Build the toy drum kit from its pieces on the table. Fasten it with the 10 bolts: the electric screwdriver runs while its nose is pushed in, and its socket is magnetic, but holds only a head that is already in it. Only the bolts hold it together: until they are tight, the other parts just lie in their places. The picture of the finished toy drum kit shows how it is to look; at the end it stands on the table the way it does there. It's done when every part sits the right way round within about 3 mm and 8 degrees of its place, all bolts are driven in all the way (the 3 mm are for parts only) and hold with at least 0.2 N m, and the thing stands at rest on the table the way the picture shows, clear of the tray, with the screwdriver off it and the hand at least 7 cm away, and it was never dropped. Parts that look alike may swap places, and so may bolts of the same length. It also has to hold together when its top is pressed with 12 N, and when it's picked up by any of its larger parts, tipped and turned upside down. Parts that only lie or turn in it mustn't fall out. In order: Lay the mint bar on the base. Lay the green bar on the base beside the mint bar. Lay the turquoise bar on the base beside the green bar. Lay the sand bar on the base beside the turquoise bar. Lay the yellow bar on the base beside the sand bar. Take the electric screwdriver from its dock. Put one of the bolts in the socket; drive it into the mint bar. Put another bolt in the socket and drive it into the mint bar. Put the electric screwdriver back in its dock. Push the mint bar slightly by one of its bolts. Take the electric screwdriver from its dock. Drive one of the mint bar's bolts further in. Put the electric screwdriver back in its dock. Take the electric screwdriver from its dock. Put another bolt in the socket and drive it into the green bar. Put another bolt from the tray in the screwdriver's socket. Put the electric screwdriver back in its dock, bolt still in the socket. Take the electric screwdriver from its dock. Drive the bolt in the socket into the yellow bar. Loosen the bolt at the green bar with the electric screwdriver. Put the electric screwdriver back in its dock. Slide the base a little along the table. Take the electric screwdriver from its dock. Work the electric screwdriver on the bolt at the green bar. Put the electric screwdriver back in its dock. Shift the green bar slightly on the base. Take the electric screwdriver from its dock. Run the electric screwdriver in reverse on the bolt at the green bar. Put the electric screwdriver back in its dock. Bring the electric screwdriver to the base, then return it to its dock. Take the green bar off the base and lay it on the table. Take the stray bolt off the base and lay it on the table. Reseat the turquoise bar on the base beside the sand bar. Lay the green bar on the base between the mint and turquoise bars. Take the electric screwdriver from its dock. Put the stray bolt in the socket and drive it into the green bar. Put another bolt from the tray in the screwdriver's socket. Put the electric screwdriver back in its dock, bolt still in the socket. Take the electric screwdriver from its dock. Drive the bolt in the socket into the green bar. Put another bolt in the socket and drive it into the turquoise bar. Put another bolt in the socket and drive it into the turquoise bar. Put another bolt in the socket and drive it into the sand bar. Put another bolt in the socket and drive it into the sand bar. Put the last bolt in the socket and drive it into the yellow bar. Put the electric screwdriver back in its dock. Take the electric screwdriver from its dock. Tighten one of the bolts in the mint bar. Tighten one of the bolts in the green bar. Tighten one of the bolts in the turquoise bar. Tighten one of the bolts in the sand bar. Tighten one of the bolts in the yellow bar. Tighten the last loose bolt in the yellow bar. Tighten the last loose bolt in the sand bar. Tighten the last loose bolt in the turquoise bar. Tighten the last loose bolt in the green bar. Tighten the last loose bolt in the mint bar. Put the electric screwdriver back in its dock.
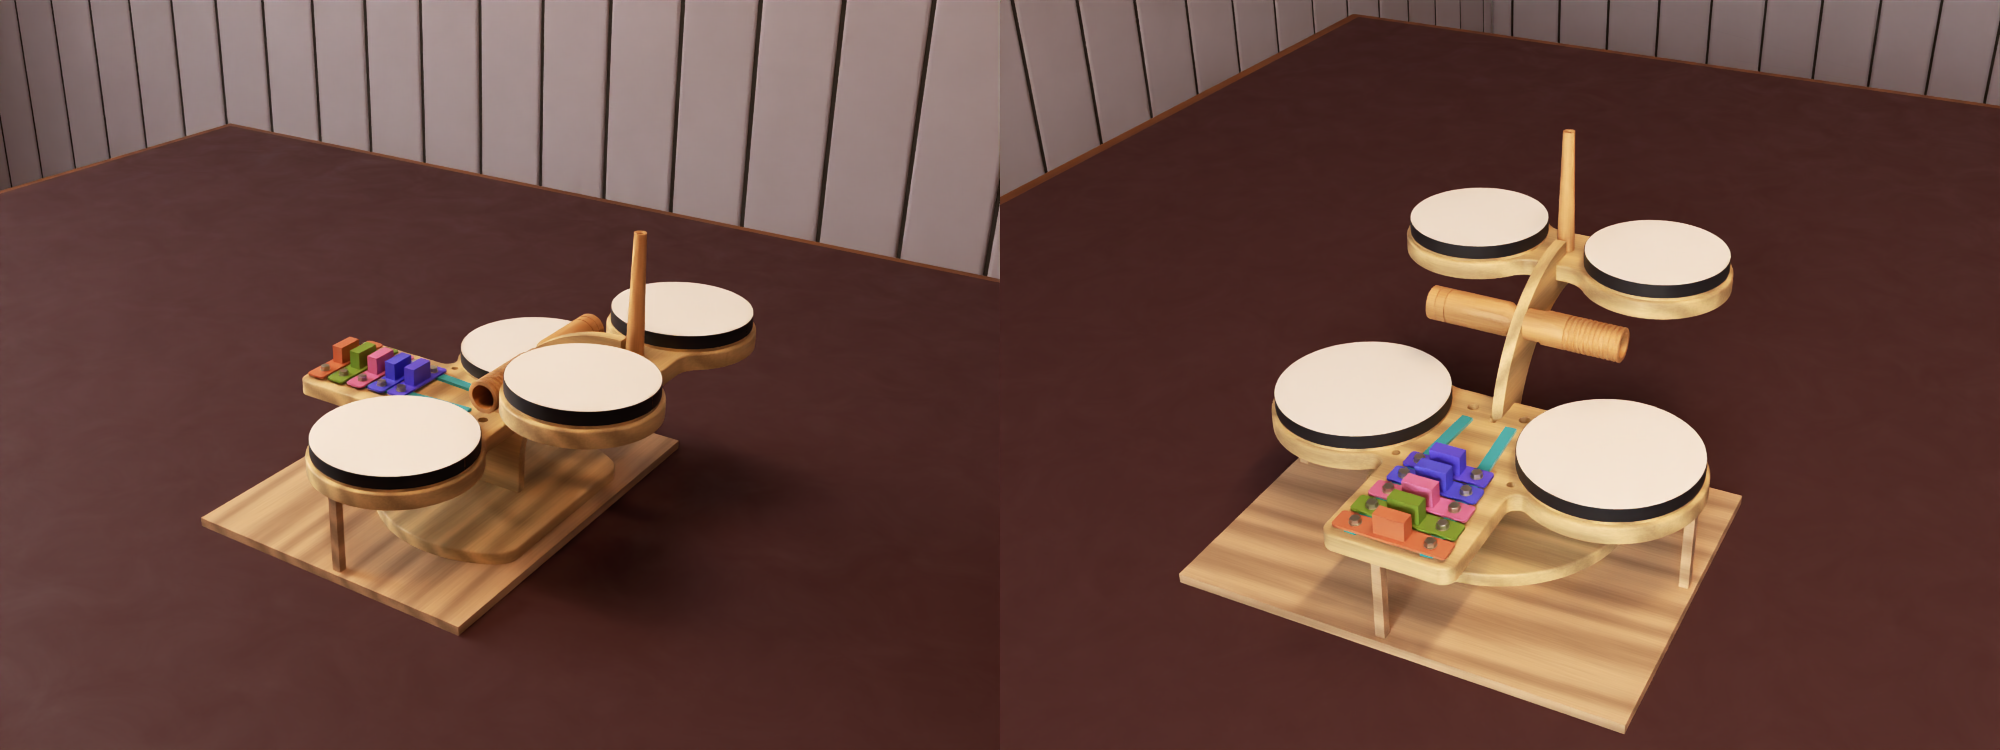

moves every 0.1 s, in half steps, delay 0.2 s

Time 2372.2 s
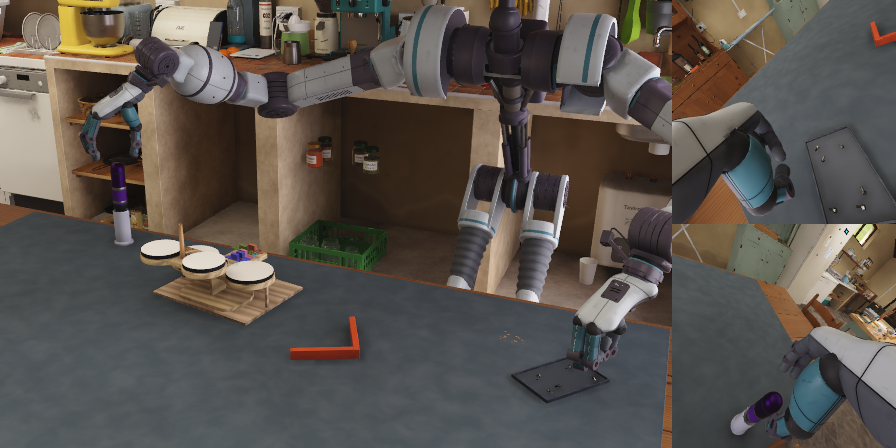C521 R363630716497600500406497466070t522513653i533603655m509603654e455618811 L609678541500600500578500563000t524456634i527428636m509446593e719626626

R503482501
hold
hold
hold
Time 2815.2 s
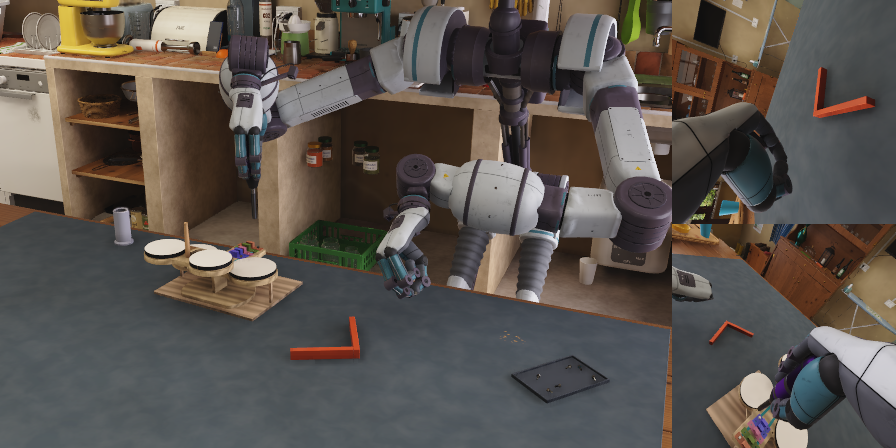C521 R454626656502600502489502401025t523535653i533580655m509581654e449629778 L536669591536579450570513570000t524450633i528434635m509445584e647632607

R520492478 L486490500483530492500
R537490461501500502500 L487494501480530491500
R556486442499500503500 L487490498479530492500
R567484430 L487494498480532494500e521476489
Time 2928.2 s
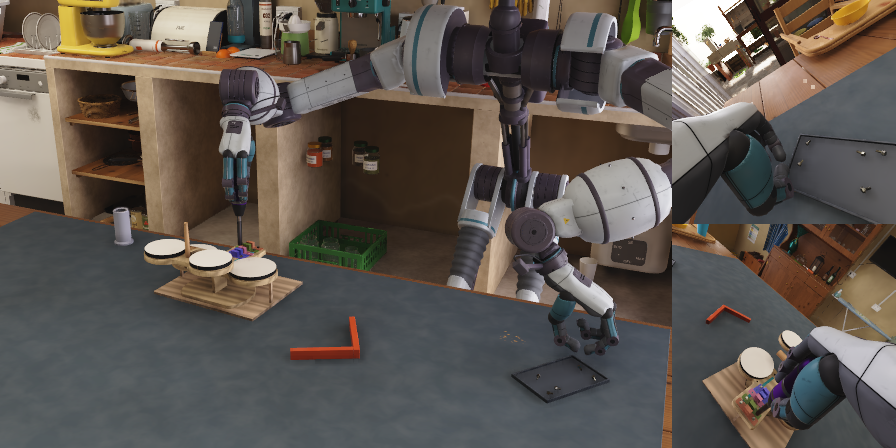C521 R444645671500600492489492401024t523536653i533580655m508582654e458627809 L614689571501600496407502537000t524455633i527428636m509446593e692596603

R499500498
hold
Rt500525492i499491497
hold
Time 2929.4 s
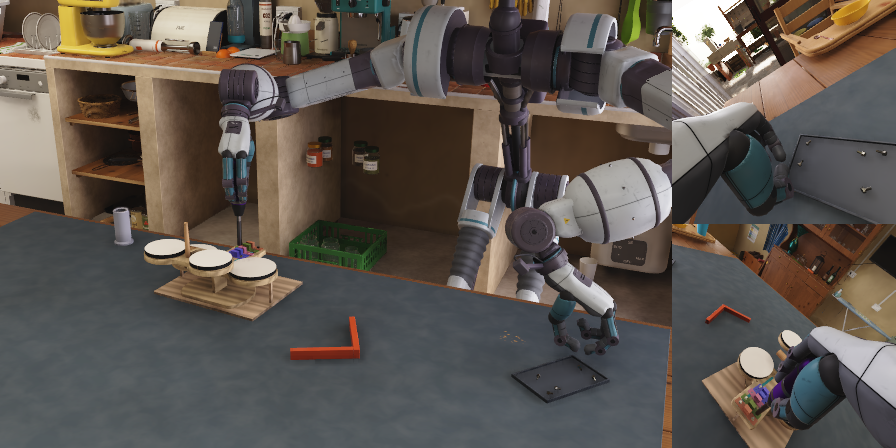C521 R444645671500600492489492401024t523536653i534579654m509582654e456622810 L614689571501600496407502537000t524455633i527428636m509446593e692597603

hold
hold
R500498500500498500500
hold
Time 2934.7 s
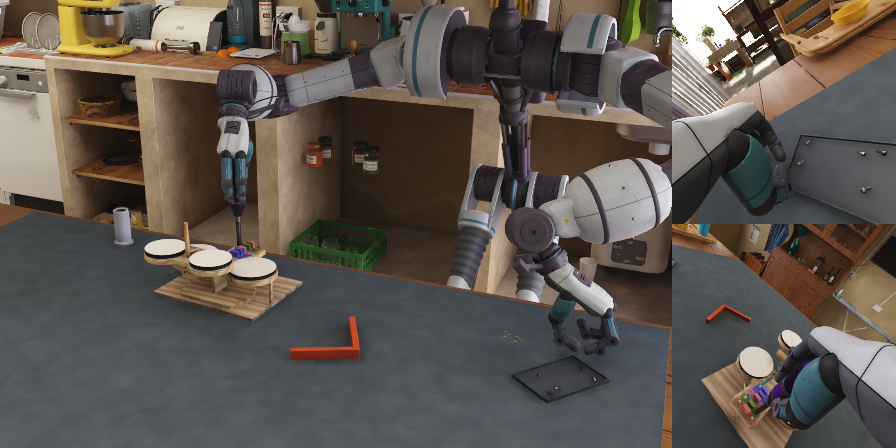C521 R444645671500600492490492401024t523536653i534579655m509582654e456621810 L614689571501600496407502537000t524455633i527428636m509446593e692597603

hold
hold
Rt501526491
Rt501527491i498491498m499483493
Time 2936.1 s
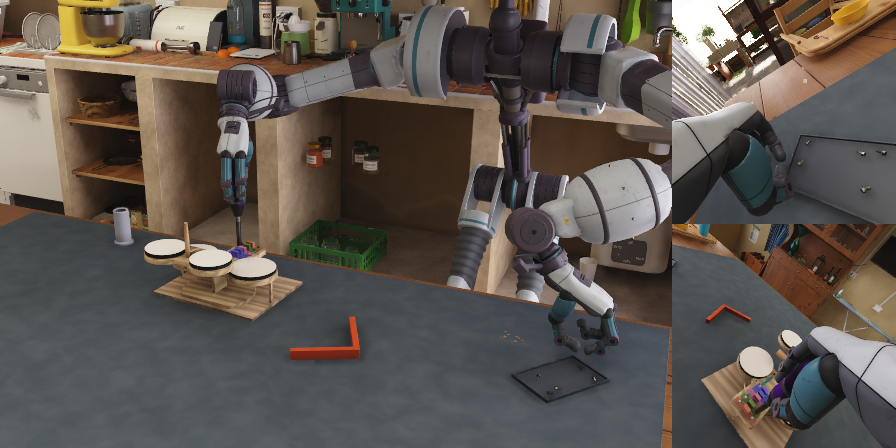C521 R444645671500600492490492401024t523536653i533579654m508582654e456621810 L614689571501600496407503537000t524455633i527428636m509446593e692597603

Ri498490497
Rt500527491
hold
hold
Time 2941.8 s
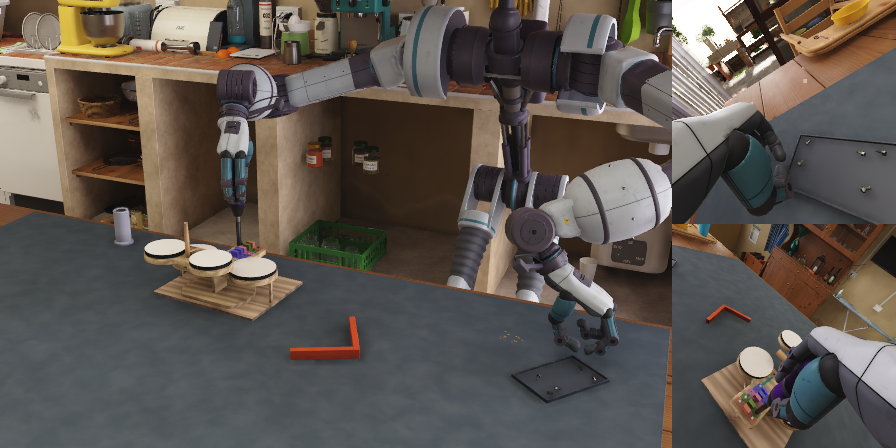C521 R444645670501600493490493401025t522535653i533579654m509582654e455620810 L614689571501600496407503537000t524455633i527428636m509446593e692597603

R501498497503500501500
R501498497503500501500
R500498496503500501500
hold
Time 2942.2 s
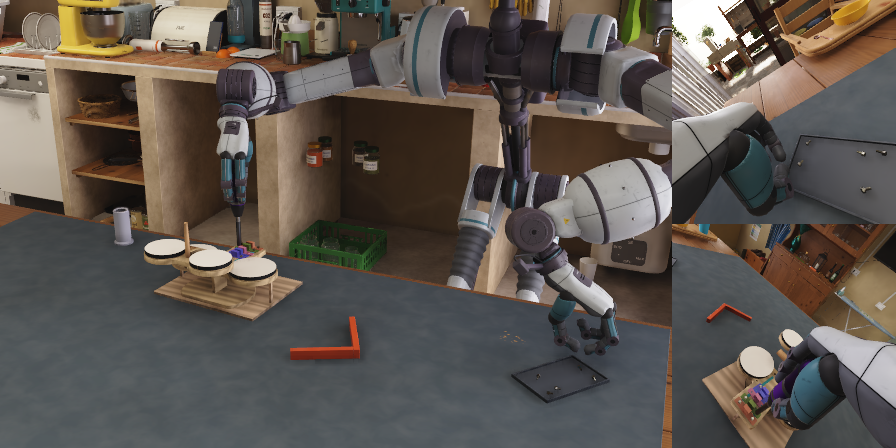C521 R444645670500600495490495401025t522535653i533579655m509582654e454617809 L614689571501600496407503537000t524455633i527428636m509446593e692597603

R501500497503500501500t501524492
hold
hold
R500498500t500525492
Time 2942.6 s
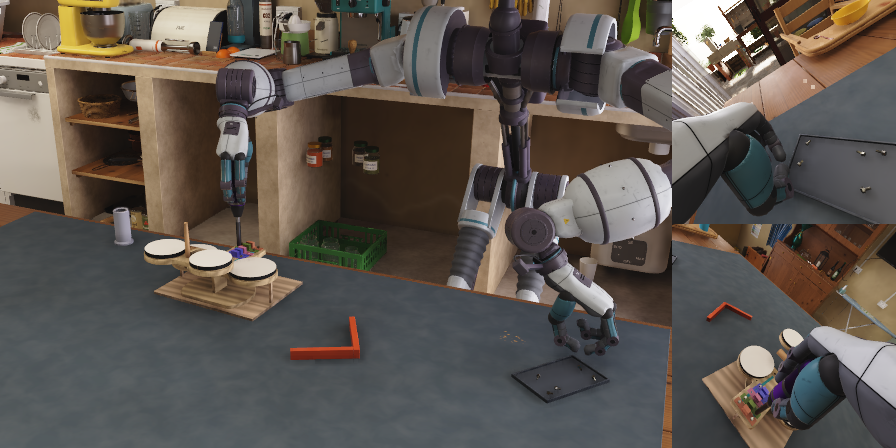C521 R444645669500600497490497401025t522535653i533579655m509582654e452615808 L614689571501600496407503537000t524455633i527428636m509446593e692597603

hold
hold
Rt501525492
hold
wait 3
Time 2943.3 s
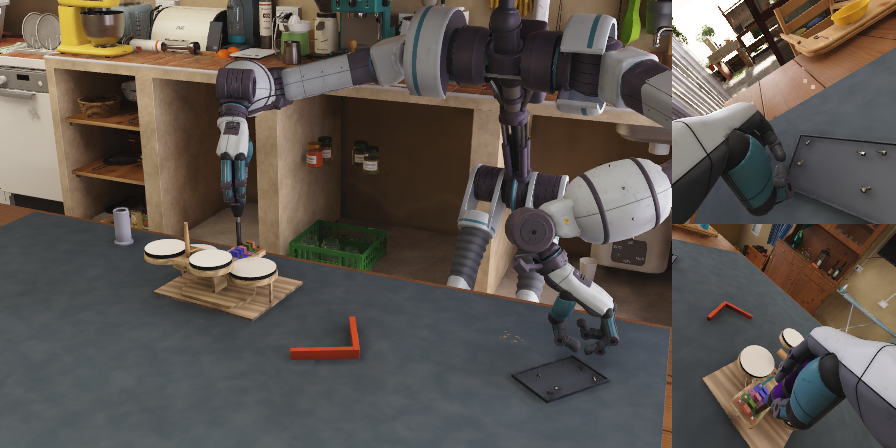C521 R444645669500600497490497401025t522535653i533579655m509582654e452615808 L614689571501600496407503537000t524455633i527428636m509446593e692597603

hold
hold
hold
hold
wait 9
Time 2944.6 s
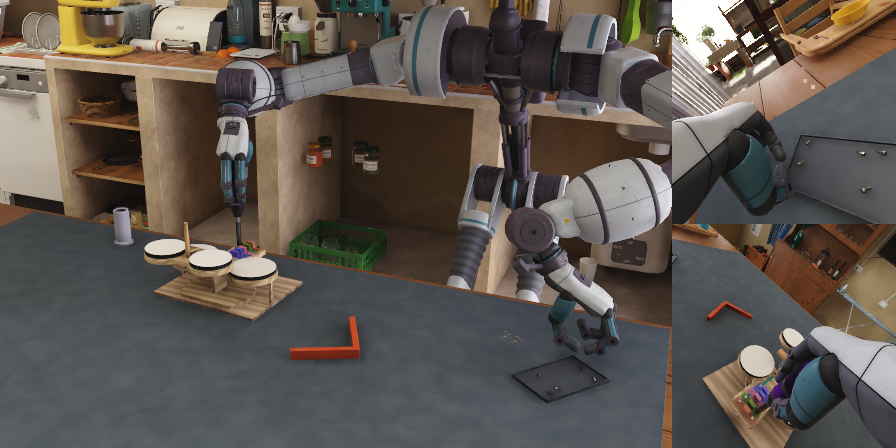C521 R444645669500600497490497401025t522535653i533579655m509582654e452615808 L614689571501600496407503537000t524455633i527428636m509446593e692597603

hold
hold
hold
hold
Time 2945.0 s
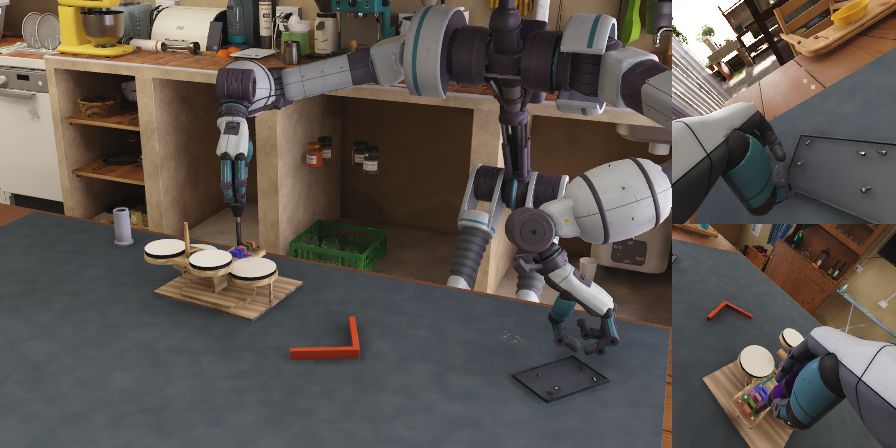C521 R444645669500600497490497401025t522535653i533579655m509582654e452615808 L614689571501600496407503537000t524455633i527428636m509446593e692597603

hold
hold
hold
hold
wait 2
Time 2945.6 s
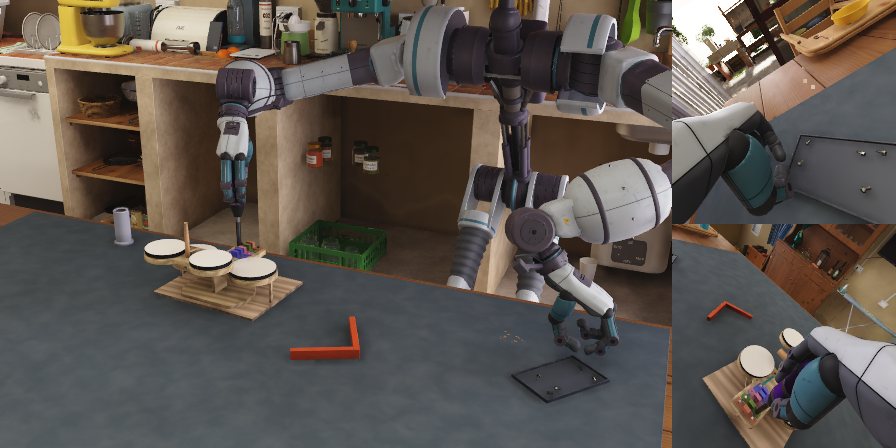C521 R444645669500600497490497401025t522535653i533579655m509582654e452615808 L614689571501600496407503537000t524455633i527428636m509446593e692597603

hold
Ri498491497
hold
hold
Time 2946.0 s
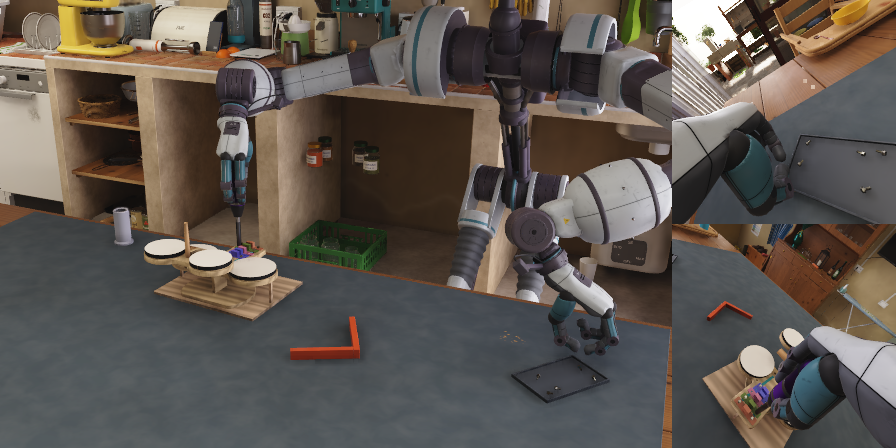C521 R444645669500600497490497401025t522535653i533579654m509582654e452615808 L614689571501600496407503537000t524455633i527428636m509446593e692597603

hold
Rt501526491
hold
hold
Rm500483493
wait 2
Rm499484493
hold
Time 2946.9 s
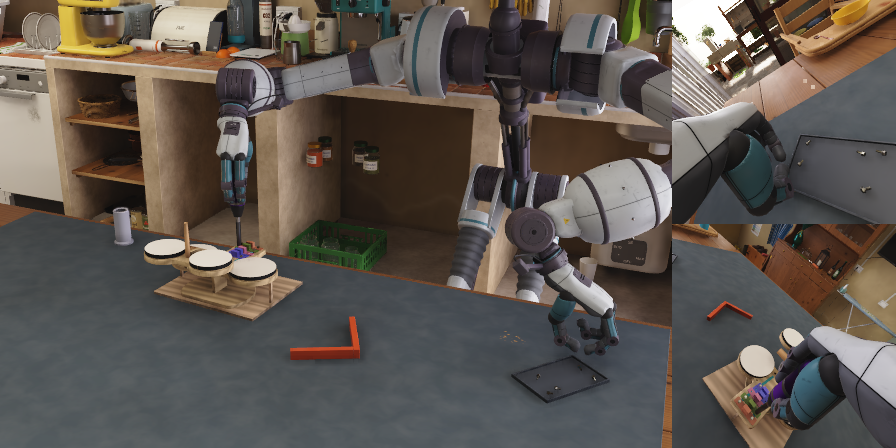C521 R444645669500600497490497401025t522535653i533579654m509582654e452615808 L614689571501600496407503537000t524455633i527428636m509446593e692597603

hold
hold
Rt502527491
hold
hold
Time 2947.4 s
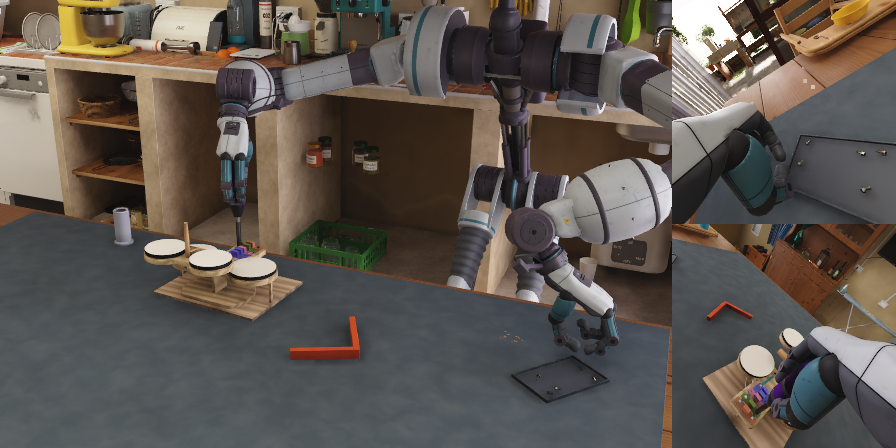C521 R444645669500600497490497401025t522535653i533579654m509582654e452615808 L614689571501600496407503537000t524455633i527428636m509446593e692597603

hold
hold
hold
hold
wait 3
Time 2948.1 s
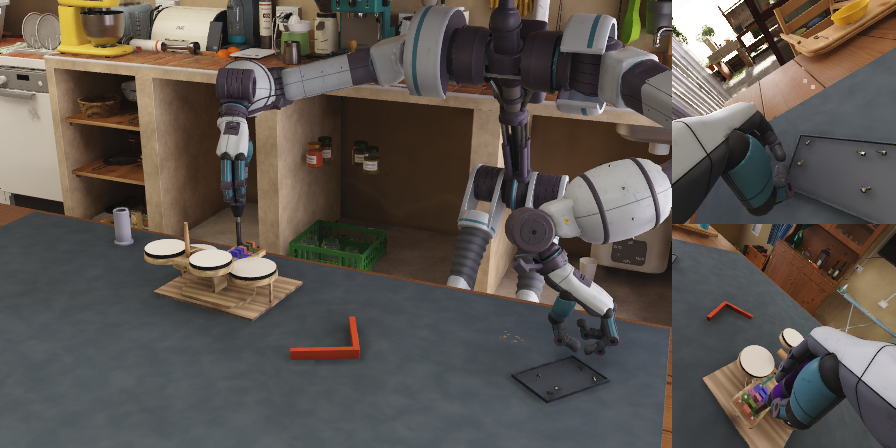C521 R444645669500600497490497401025t523535653i533579654m509582653e452615808 L614689571501600496407503537000t524455633i527428636m509446593e692597603

hold
hold
hold
Rt501526491
hold
hold
Rt501527491
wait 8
R502500499
hold
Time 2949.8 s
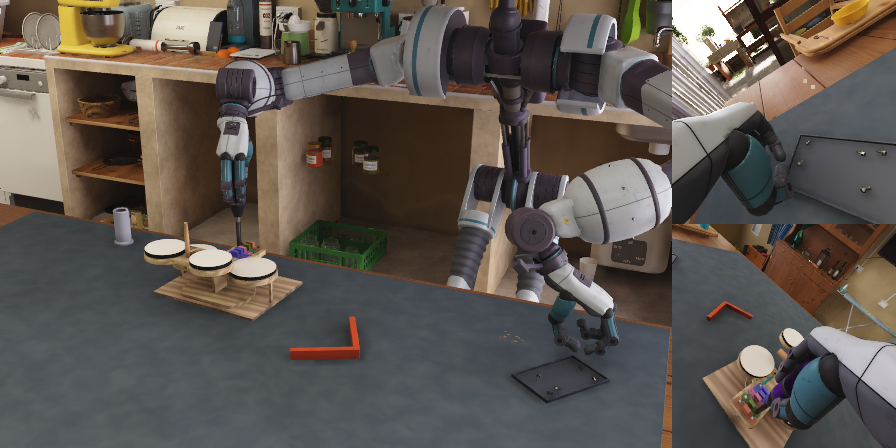C521 R444645669500600497490497401025t523536653i533579654m509582654e452615808 L614689571501600496407503537000t524455633i527428636m509446593e692597603

R501498502
hold
R499500503
hold
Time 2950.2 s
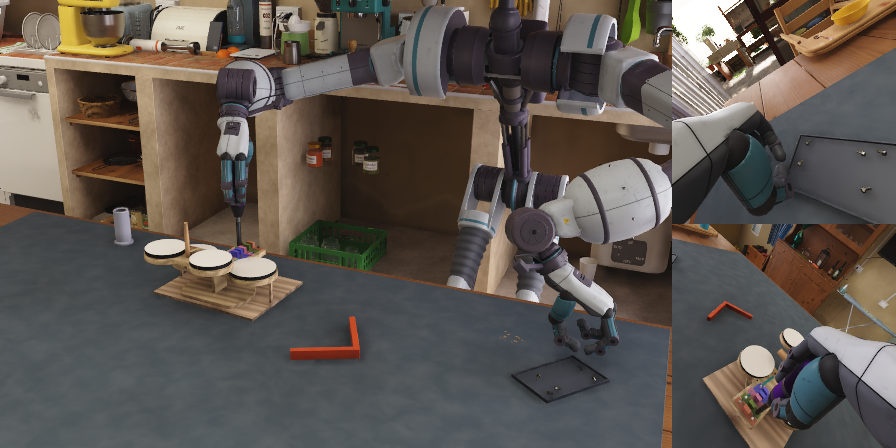C521 R444645669500600497490497401025t523536653i533579654m509582653e452615808 L614689571501600496407502537000t524455633i527428636m509446593e692597603

R498498501
R497498499
R498498497
hold
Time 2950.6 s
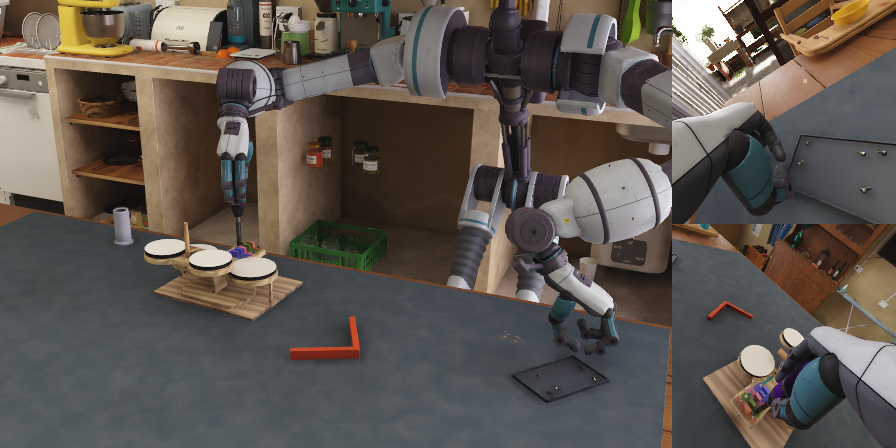C521 R444645669500600496490497401025t523535653i533579654m509582653e453615808 L614689571501600496407502537000t524455633i527428636m509446593e692597603

R501498497
R503498498t500527491
hold
R503500501
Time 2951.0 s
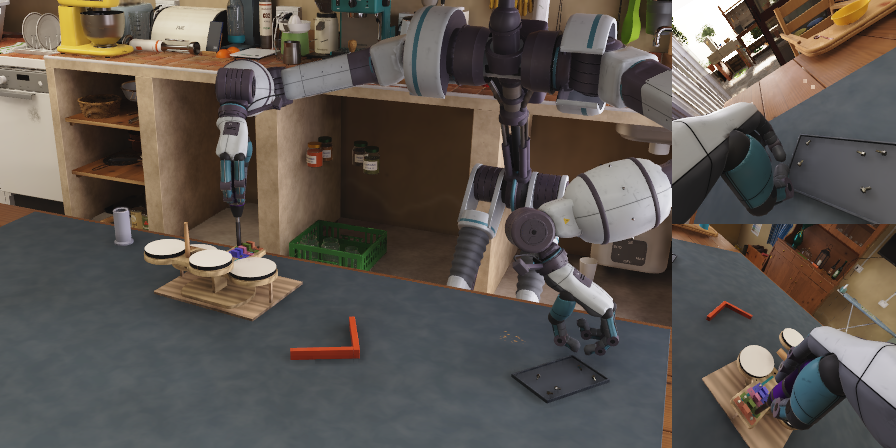C521 R444645669500600497490497401025t523536653i533579654m509582653e452614808 L614689571501600496407503537000t524455633i527428636m509446593e692597603

R504498502
R502498503
R499500503t501527491
hold
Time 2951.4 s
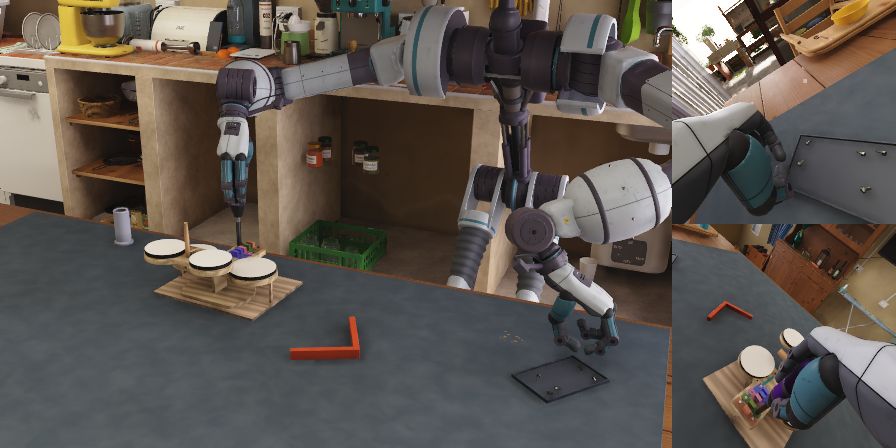C521 R444645669500600497490497401025t522536653i533579654m509582653e452615808 L614689571501600496407502537000t524455633i527428636m509446593e692597603

R498498501
R497498499
hold
hold
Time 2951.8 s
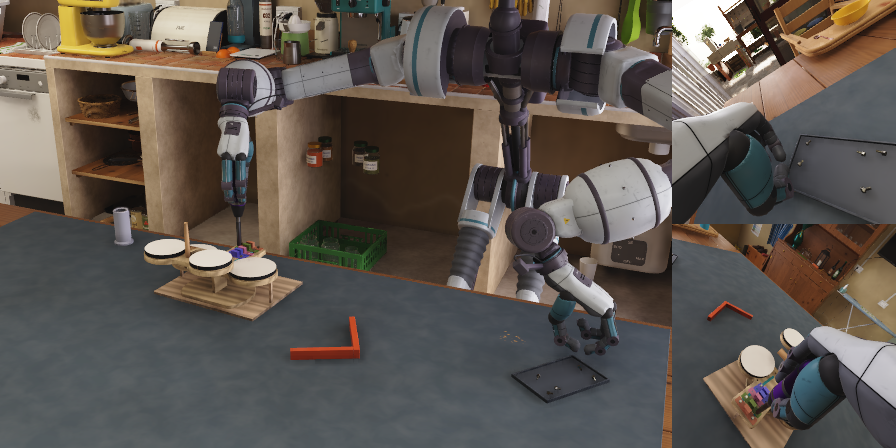C521 R444645669500600497490497401025t522536653i533579654m509582653e453615808 L614689571501600496407502537000t524455633i527428636m509446593e692597603

hold
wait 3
Re497488502
Le497494499
hold
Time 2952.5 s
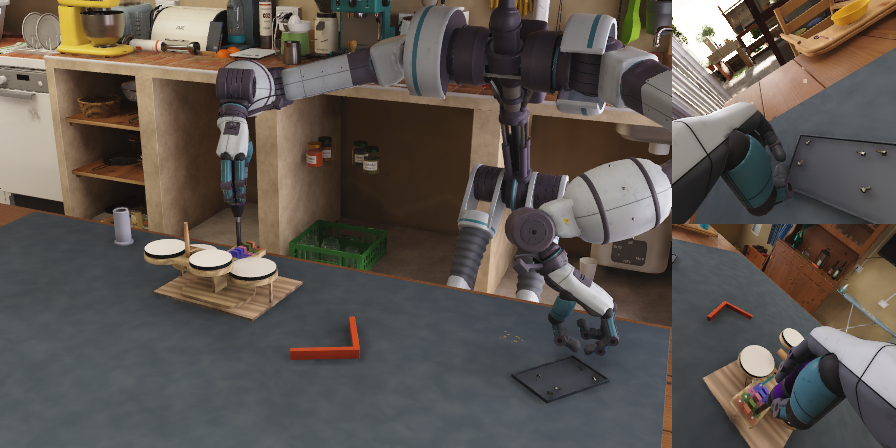C521 R444645669500600497490497401025t522536653i533579654m509582653e452614808 L614689571501600496407503537000t524455633i527428636m509446593e692597603

hold
hold
R502500499
hold
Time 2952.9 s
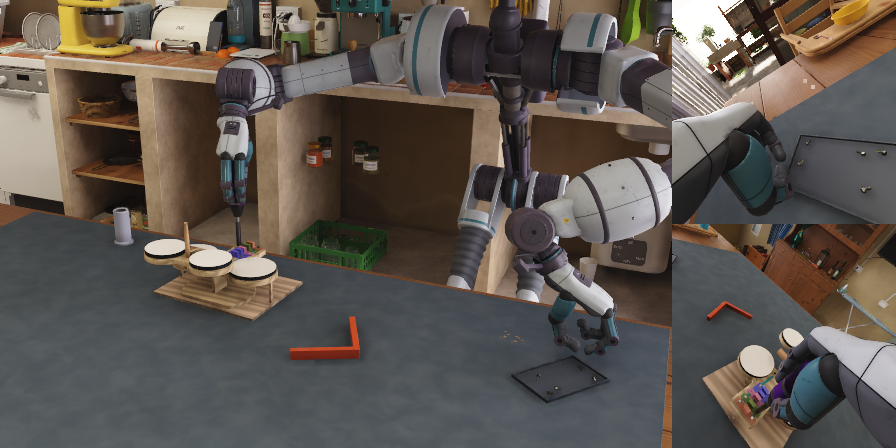C521 R444645669500600497490497401025t522536653i533579654m509582653e452613808 L614689571501600496407503537000t524455633i527428636m509446593e691596603

hold
hold
hold
hold
